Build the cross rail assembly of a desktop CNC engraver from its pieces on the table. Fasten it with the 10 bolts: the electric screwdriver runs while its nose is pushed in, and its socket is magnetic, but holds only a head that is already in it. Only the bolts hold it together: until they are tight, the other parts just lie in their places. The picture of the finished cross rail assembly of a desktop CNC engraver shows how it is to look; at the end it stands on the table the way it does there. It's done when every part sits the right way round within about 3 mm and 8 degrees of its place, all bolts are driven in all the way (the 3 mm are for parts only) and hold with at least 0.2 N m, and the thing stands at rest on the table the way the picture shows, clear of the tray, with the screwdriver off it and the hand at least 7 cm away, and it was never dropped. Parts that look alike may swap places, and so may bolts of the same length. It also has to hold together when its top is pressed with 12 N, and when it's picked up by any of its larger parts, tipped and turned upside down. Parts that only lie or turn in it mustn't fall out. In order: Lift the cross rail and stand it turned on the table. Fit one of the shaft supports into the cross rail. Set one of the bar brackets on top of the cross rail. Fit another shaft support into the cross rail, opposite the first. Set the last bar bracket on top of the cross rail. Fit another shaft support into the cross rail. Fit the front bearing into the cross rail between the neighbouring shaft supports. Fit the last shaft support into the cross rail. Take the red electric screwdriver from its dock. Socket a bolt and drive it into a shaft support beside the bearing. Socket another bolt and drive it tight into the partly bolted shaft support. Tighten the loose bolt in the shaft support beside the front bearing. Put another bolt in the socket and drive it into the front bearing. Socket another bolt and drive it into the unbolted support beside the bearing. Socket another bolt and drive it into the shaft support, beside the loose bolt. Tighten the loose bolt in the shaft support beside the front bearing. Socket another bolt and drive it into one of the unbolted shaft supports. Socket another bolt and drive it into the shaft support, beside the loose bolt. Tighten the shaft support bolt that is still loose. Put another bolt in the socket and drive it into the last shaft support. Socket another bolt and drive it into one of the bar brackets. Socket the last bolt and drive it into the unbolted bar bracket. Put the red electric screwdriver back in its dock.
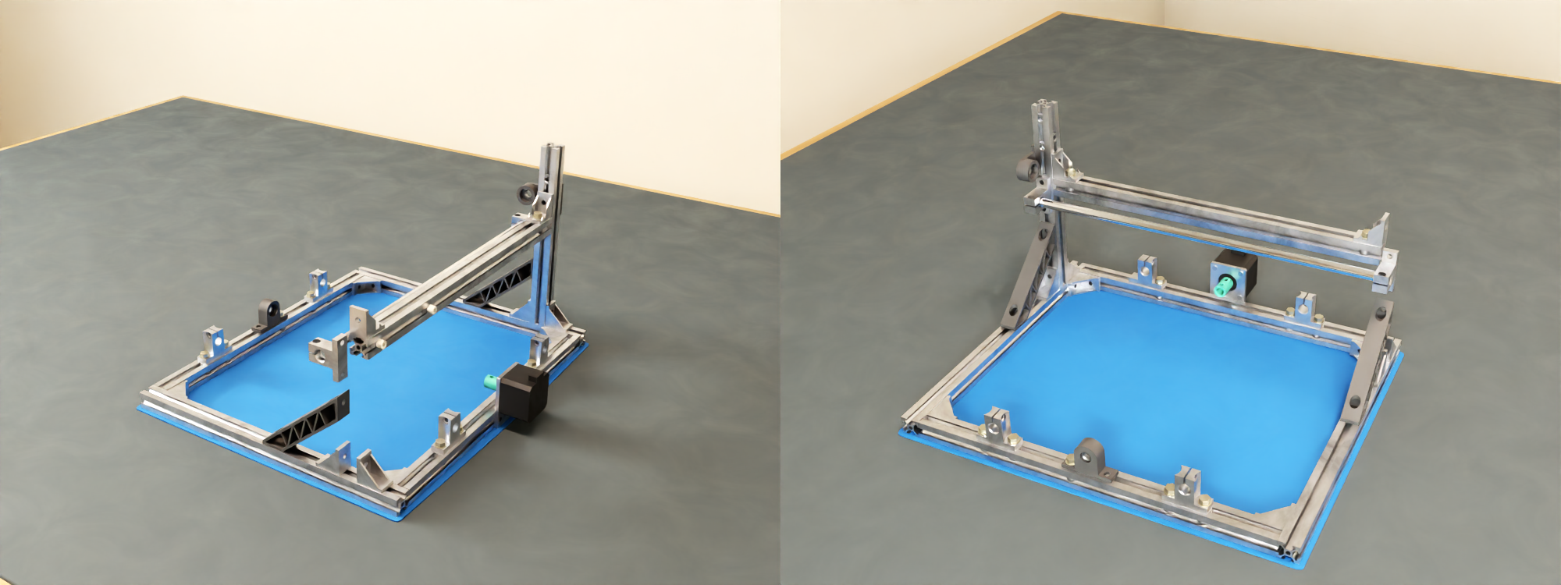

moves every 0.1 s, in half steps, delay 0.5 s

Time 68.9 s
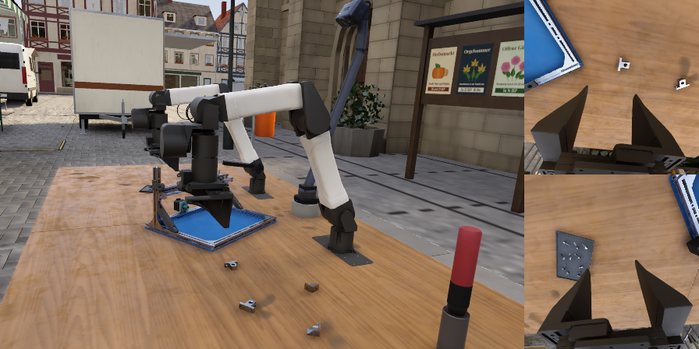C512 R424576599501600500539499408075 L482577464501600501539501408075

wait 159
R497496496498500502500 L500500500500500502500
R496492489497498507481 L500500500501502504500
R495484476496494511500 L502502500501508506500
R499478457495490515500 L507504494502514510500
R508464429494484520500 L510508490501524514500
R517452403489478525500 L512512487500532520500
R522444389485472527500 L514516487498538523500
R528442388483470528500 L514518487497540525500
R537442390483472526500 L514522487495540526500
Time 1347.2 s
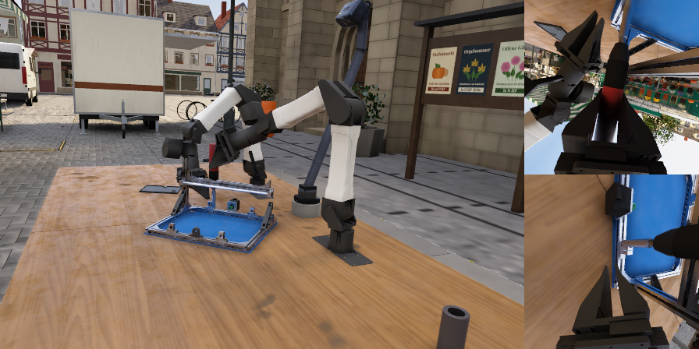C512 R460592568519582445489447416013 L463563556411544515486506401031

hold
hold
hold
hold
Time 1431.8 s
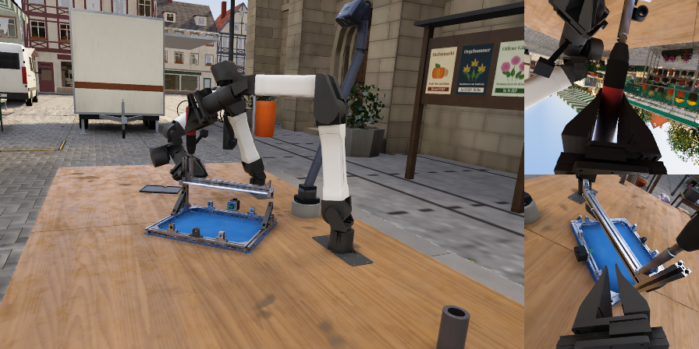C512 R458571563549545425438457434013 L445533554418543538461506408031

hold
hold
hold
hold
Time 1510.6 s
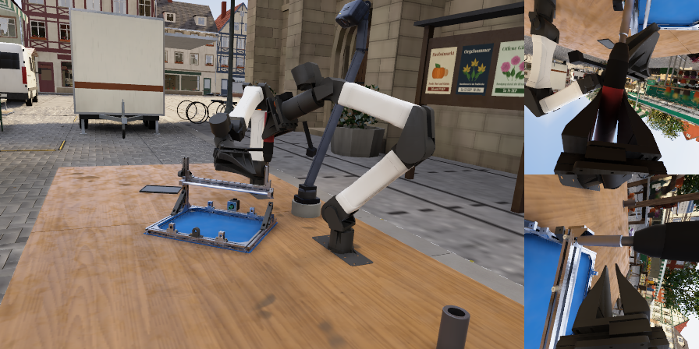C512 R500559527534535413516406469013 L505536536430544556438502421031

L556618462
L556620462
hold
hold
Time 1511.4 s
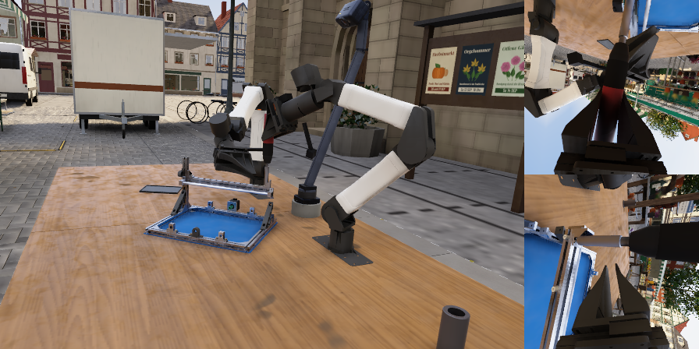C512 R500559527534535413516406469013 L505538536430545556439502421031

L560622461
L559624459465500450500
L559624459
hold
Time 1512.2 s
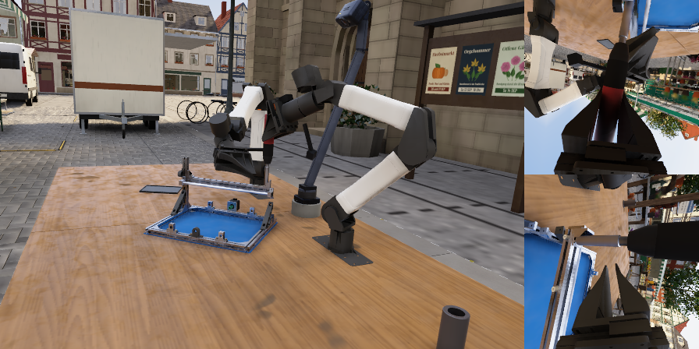C512 R500559527534535413516406469013 L505538536430545555439502421031

L534574479480502469500
L523556485485502477500
L513526493492502489500
L505496503500502500500
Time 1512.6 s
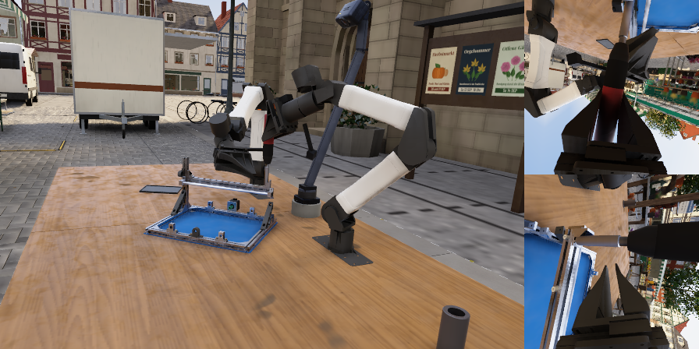C512 R500559527534535413516406469013 L505538536430545555439503420031

L501492504500502502500
L499494504
hold
hold
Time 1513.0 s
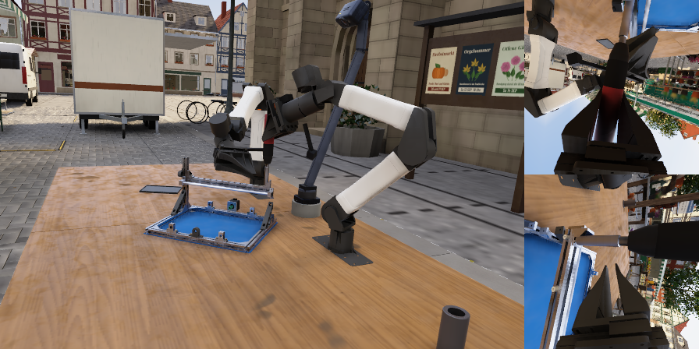C512 R500559527534535413516406469013 L505537536429544556439503421031

hold
hold
hold
L499492504501502504500
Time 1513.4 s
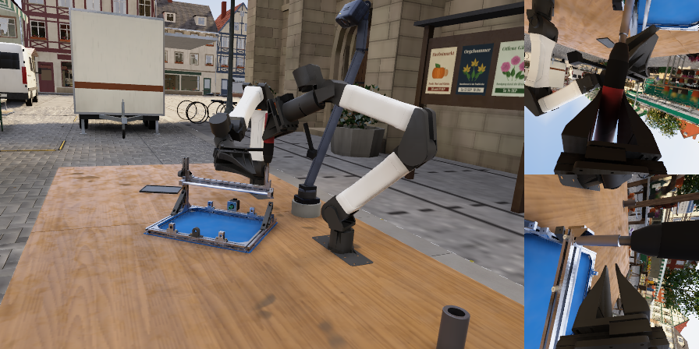C512 R500559527534535413516406469013 L505536536429543556439504421031

L495478507504502507500
L490468512504502511500
L490456510507502515500
L488448511509502514500
L487446509509502514500
L489440508
L489434508
L489426508
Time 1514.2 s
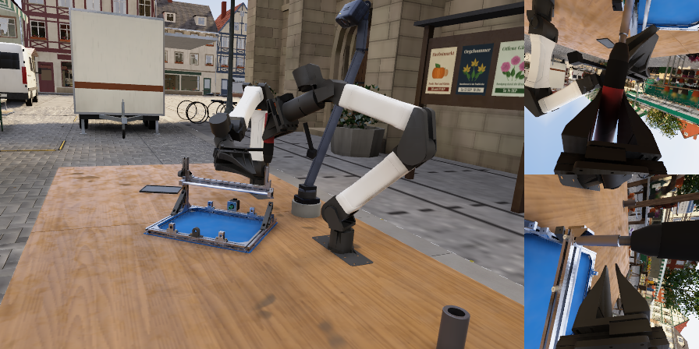C512 R500559527534535413516406469013 L506536536429542556439503421031

L491416506
L491406504
L492400502
L488412502
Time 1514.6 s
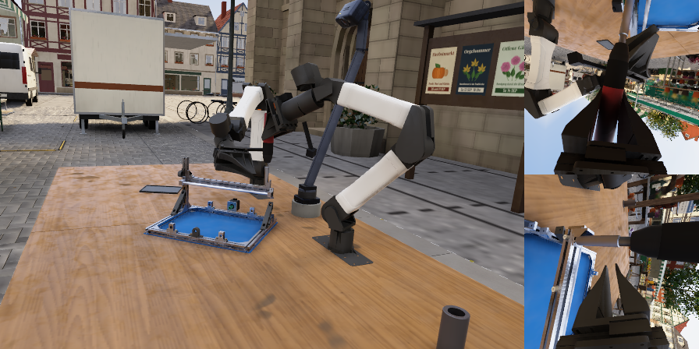C512 R500559527534535413516406469013 L505536537430545556439503421031

L487432505
L487446507
hold
hold
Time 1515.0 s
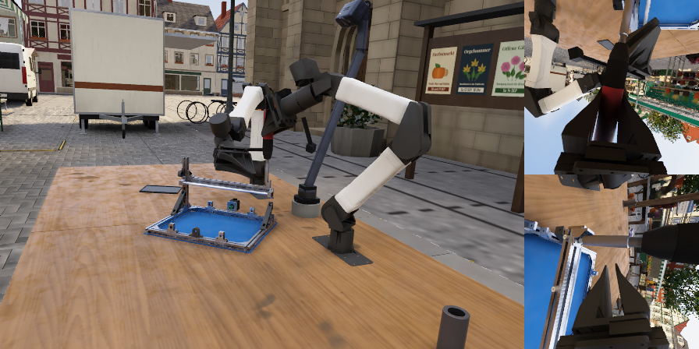C512 R500559527534535413516406469013 L505530537430543556439503421031

hold
hold
hold
hold
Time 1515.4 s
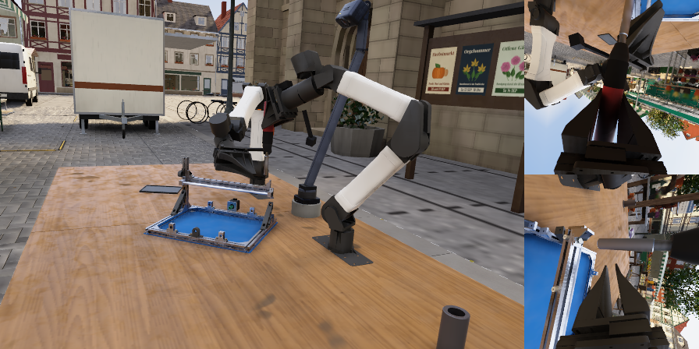C512 R500559527534535413516406469013 L504528536430544556439503421031

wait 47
R500498500
R491494498498502502500 L487454505
R483490495497504505500 L478454502511496516500
R468482492494508509500 L465450491512490518500
R449474490491512514500 L451444479512482520500
R424466489487520519500 L434440458511472522500
R402462491487524525500 L423440442511464522500
R385458495486528529500 L417438425511458524500
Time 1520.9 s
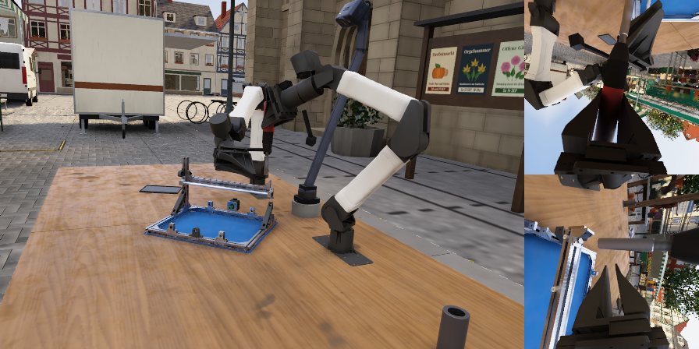C512 R499559527534535413516406469013 L504528536429544556439504421031

R378452500486530533500 L417436413509456525500
R375448509486532533500 L424434405507456525500
R376448515488532533500 L431434402505456525500
R377448525490532533500 L436436395505456525500
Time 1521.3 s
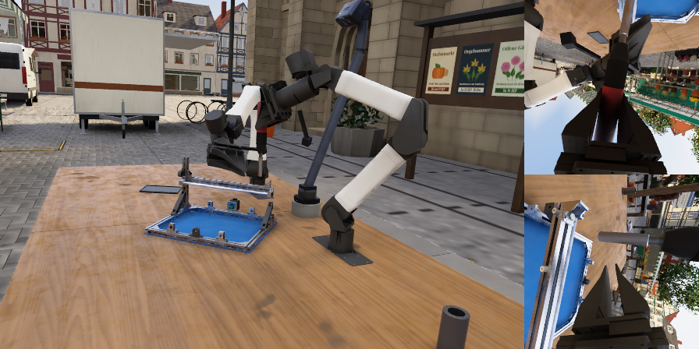C512 R490557525525534409521407471013 L498528531424544548448503414031

R378446535493532534500 L436438386503454526500
R382450544497532533500 L440440377501454526500
R386460554502532530500 L448442374501456524500
R394480560509530525500 L457442368499456525500
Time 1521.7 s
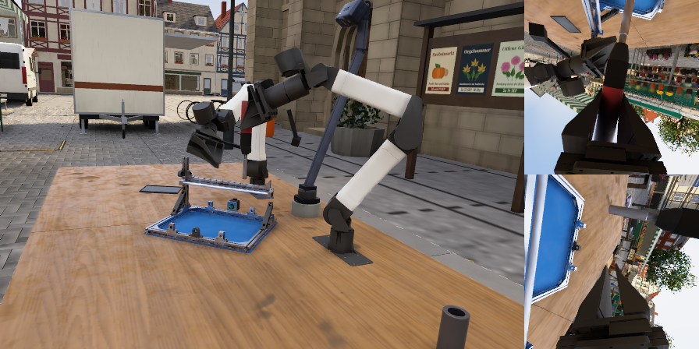C512 R468550526500530405533410472013 L486527514413544524475503403031

R400500569518530519500 L464442364497456525500
R410520579523530512500 L475442364495456526500
R418532590528530509500 L485442366495458526500
R428534596530528508500 L499440364493458526500
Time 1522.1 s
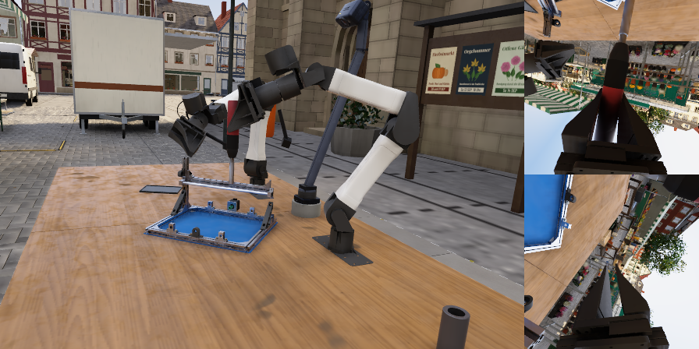C512 R448544532478526406544417466013 L479528494410543500501503400031

R435534603532528506500 L509438362491458524500
R442532608533526503500 L518438366489458525500
R447534613533526501500 L520440369488460523500
R456534615535524501500 L529438370486460523500
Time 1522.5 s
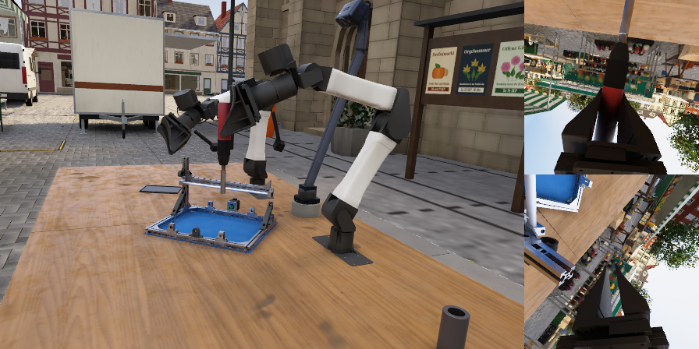C512 R432549545460536416542426448013 L477529471413543476527502404031

R467534619535522499500 L535438369486460521500
R477532619536520497500 L543438371486460521500
R485530619536520495500 L550440376484462520500
R496528623535518491500 L559442376481462518500
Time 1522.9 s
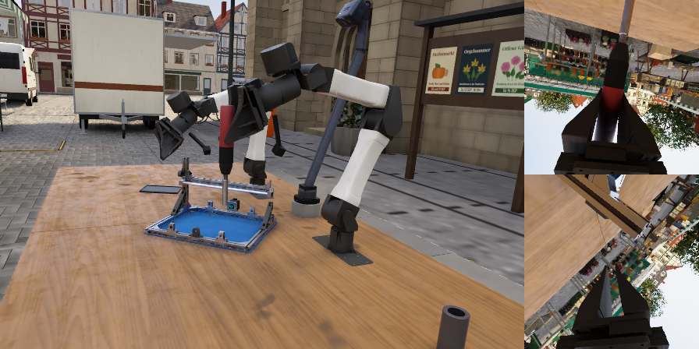C512 R422557563448551432533438428013 L482529450421543455550502414031

R507526625534516489500 L563442379481462518500
R516522627534516487500 L569442386481462516500
R523518626534514487500 L576440393479462517500
R531514624533514483500 L583436395478462515500
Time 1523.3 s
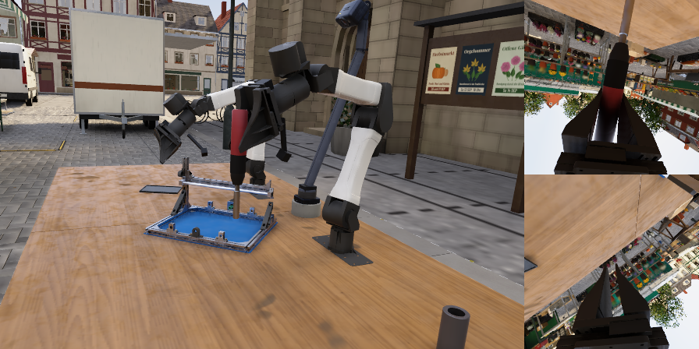C512 R417565583442565451522455414013 L491530430434543438569502428031

R539512623533512481500 L589432396477462515500
R549510621532510477500 L596434401476462513500
R554508616528508478500 L606438407476462511500
R552502594523506481500 L610442417475462509500
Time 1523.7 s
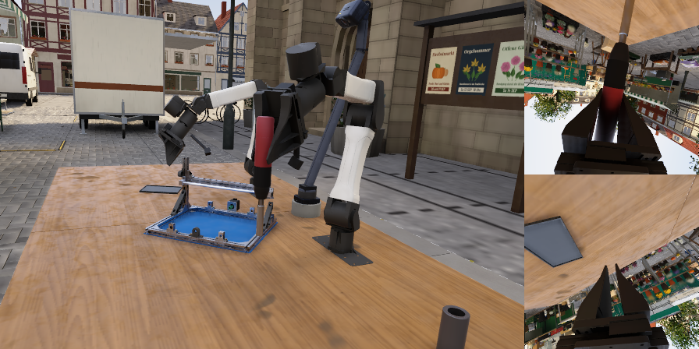C512 R419571601444577469511470405013 L503531415448543426582502443031

R543498569518504486500 L613442422475462509500
R529494543513502491500 L618442429475462507500
R517494523507502494500 L622444437475462505500
L625442440475464505500
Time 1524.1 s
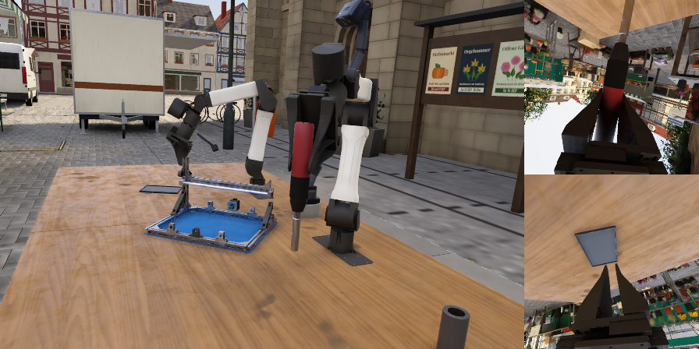C512 R427575624455589490502490401013 L522532400467542416593502464031

L625440444474464503500
R499490506 L629440451474464503500
L629442460474464501500
L626452468475466499500
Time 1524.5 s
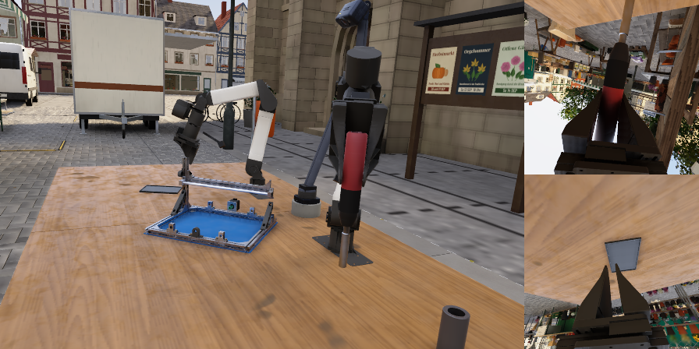C512 R432576633462592498499498400013 L542533391486542410599501485031

L619462472477470498500
L597470476479476498500
L571476479479482498500
L542472483479490496500
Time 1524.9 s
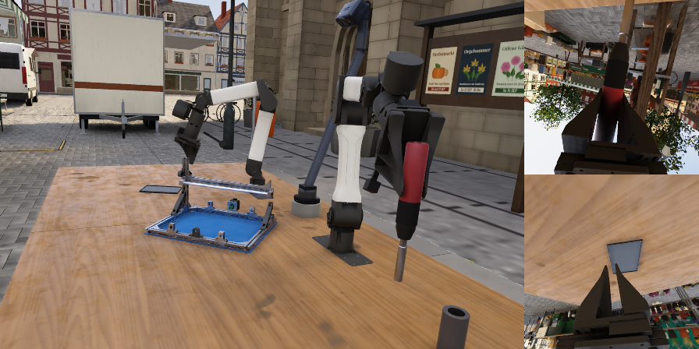C512 R433575634462593499499498400013 L563535386504542409600502506031

L522464485477494497500
hold
L509450484477498497500
hold
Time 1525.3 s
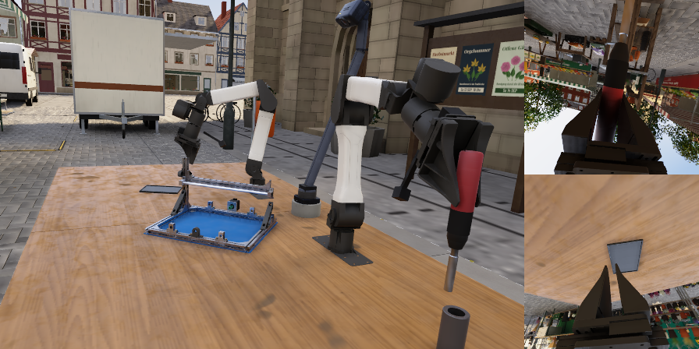C512 R433575634462593499499498400013 L579537385518541411598501520031

hold
hold
hold
hold
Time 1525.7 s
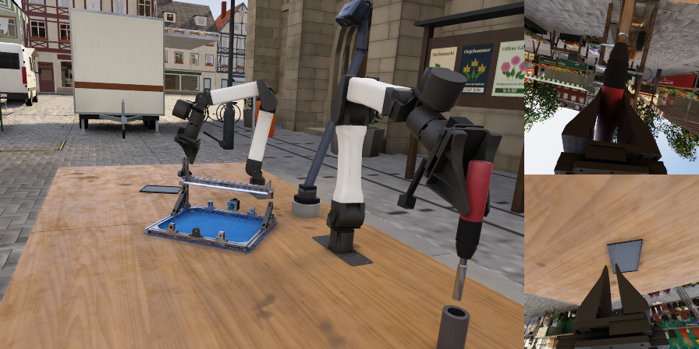C512 R433575634462593499499498400013 L581540385519541411598502522031

hold
hold
hold
R498496502 L506446480
R498498500500500500500 L505448474477498498500
R498500498
L507450476
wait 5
